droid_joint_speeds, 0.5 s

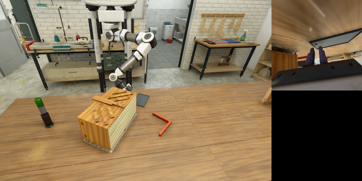R joints -49 94 130 120 -38 -91 37, 690 122 791, 41 62 -67, -83 56 0, 15. Torso joints 677. Base. Camera 1471 -6 1380, -83 14 -54, 16 99 2

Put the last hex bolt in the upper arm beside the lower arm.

[-0.01, -0.01, 0.04, 0.01, 0.06, 0.04, 0.01, 0.91, 0.000, 0.000, 0.000, 0.000]
